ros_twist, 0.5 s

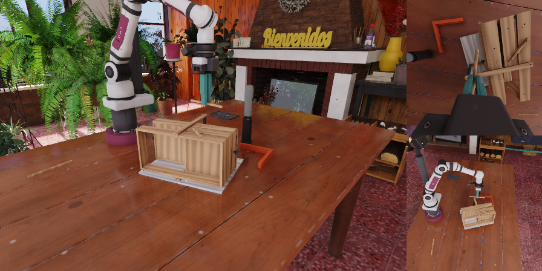R 394 104 215, -1 1 -100, 6 -100 -1, 6. Camera 954 -446 395, -67 65 -36, 69 72 -1

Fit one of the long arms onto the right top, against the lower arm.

twist: {linear: {x: 0.102, y: -0.122, z: -0.023}, angular: {x: -0.01, y: -0.01, z: -0.66}}
gripper: {position: 0.000}
